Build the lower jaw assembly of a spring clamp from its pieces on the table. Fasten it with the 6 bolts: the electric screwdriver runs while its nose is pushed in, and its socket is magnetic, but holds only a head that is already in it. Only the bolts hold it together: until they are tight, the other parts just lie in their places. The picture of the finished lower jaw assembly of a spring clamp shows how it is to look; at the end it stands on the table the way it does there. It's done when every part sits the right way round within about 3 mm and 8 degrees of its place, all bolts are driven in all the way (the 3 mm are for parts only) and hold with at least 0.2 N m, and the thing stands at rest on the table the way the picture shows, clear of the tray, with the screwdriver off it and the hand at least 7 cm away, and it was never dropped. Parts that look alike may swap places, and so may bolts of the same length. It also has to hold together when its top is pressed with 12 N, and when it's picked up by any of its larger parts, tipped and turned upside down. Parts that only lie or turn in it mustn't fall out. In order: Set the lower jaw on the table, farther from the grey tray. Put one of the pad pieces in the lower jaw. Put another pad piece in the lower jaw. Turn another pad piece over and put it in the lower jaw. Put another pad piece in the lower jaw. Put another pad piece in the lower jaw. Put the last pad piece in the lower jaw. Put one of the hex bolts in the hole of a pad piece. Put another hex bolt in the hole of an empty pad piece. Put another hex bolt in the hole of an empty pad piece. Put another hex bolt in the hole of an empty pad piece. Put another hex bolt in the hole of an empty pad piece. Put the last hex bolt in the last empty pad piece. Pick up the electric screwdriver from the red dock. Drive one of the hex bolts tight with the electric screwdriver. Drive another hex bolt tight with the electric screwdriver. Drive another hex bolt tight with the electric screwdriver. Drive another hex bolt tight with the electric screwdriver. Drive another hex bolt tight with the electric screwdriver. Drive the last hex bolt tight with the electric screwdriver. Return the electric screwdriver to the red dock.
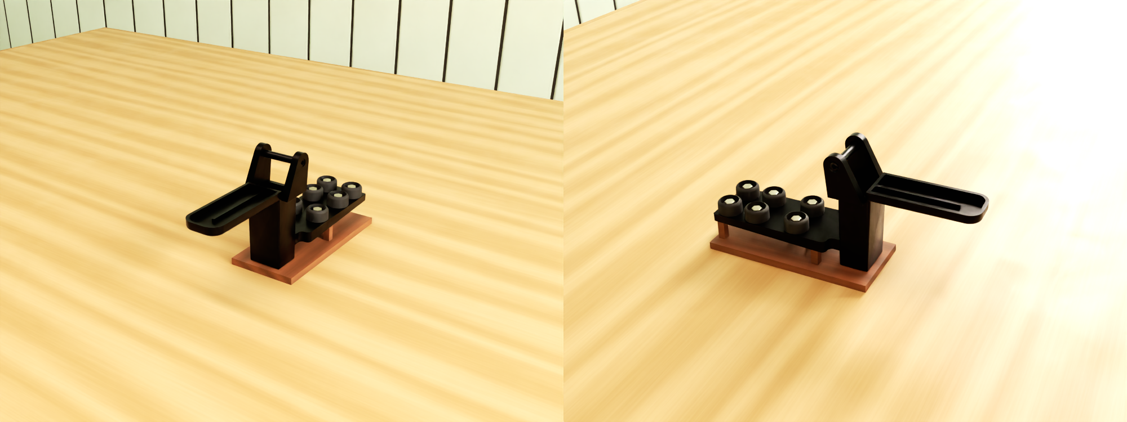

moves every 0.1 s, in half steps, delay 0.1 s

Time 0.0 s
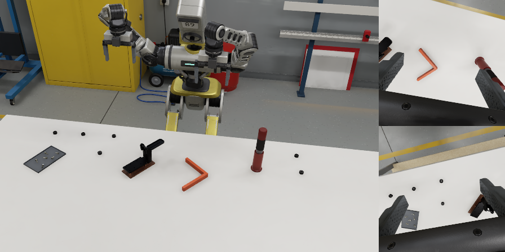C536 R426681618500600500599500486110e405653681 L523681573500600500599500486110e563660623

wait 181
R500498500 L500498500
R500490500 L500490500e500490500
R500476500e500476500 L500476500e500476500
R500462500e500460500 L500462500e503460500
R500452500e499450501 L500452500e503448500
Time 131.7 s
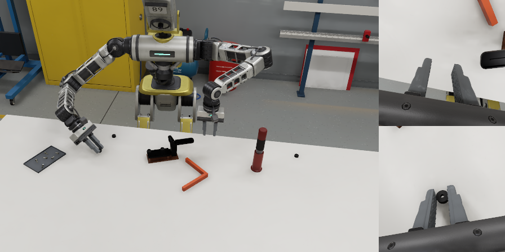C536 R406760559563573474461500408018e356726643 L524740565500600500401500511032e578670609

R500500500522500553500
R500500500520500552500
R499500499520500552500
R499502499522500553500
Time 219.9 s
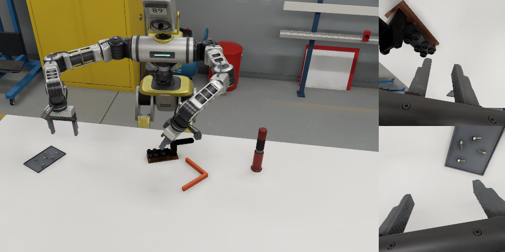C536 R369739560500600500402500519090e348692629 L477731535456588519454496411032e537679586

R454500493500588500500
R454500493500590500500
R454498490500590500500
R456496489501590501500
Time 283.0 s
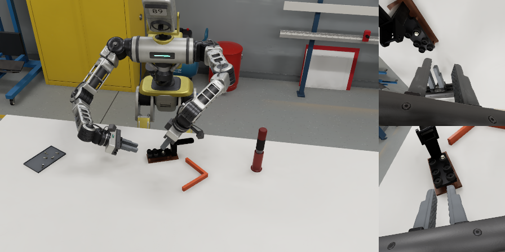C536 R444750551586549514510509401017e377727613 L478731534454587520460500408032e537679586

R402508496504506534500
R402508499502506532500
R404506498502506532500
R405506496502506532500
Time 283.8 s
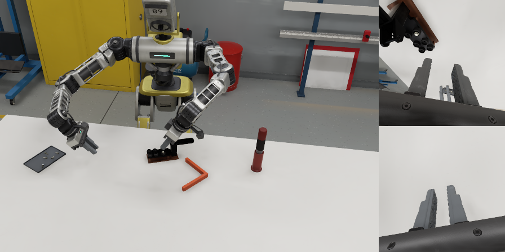C536 R401753550554584508493514401017e362712616 L478731534454587520460500408032e537679586

R407504497500510533500
R407506497500510533500
R407506497498508531500
R408506496498508531500
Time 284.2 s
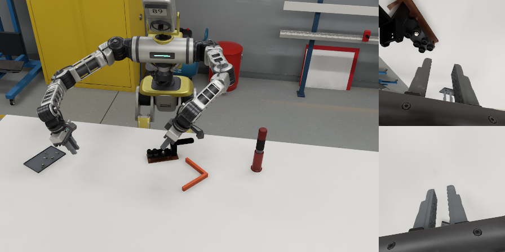C536 R380754549533594505483511402017e358707618 L478731534454587520460500408032e537679586

R408508496498510531500
R411512496497510530500
R421516497497508527500
R435518496498506523500
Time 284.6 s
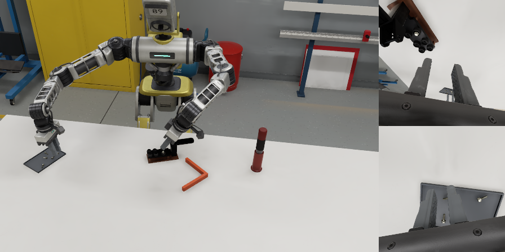C536 R360756549511599502474505403017e356704620 L478731534454587520460500408032e537679586

R456520497496504516500
R476524497497502509500
R487524499499502504500
R496520499
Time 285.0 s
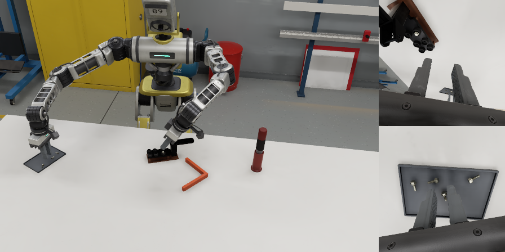C536 R351761548501600501471501404017e356704620 L478731534454587520460500408032e537679586

R500516500
R501510499
hold
hold
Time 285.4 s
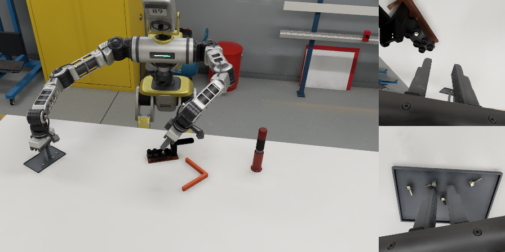C536 R351764548500600500471500404017e356705620 L478731534454587520460500408032e537679586

R500500500
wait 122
R500500500500500500483
hold
hold
hold
hold
hold
hold
hold
hold
hold
hold
R500494500
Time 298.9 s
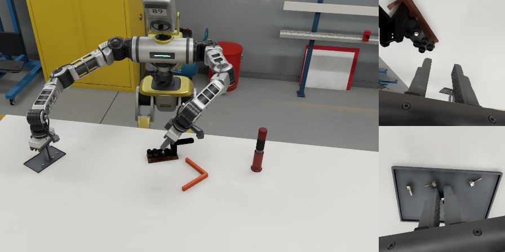C536 R351764548500600500471500404008e356705620 L478731534454587520460500408032e537679586

R501484501
R513476504501498496500
R528474502501496490500
R551476504502496483500
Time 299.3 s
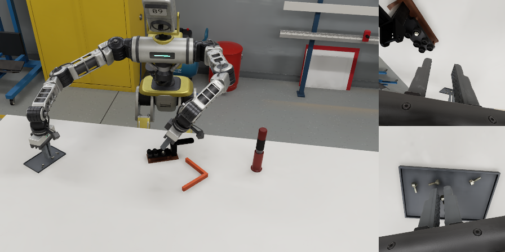C536 R353760549502600501472501404008e356704620 L478731534454587520460500408032e537679586

R570478508504494479500
R585484509503490473500
R594486508505490469500
R598488510503490467500
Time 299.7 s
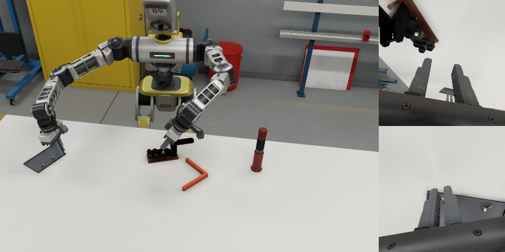C536 R369756550520598503479507403008e356704620 L478731534454587520460500408032e537679586

R597488511502490466500
R598490510502490466500
R599490505500492467500
R602490508500492467500
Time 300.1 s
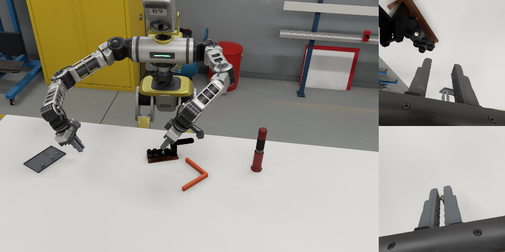C536 R391753552543590507489513401008e357708620 L478731534454587520460500408032e537679586

R605490511500490467500
R605488508499492466500
R602488508499492466500
R599490508499492466500e531536493
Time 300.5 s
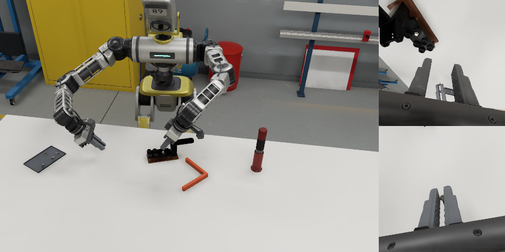C536 R414751553564576510498514401008e361714618 L478731534454587520460500408032e537679586

R596490508498494468500
R594490511498494468500
R592490513498494468500
R597490514496494466500
